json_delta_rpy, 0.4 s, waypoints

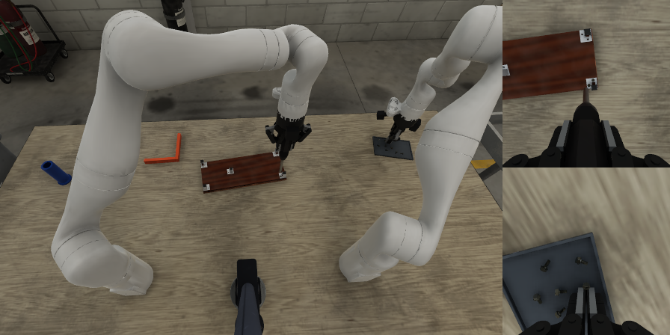R 531 -605 28, 0 0 -100, 88 -47 0, 2. L 386 -136 207, 0 1 -100, 0 -100 -1, 28. Camera -90 -4 813, 55 -3 -84, -5 -100 0

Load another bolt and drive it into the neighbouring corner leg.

{"right": {"position": {"x": -0.9, "y": 0.1, "z": -1.0}, "rotation": {"roll": 0.0, "pitch": 0.1, "yaw": 0.0}, "grip": 0.00}, "left": {"position": {"x": 0.0, "y": 1.1, "z": 1.0}, "rotation": {"roll": -0.5, "pitch": 0.0, "yaw": -0.5}, "grip": 0.00}}
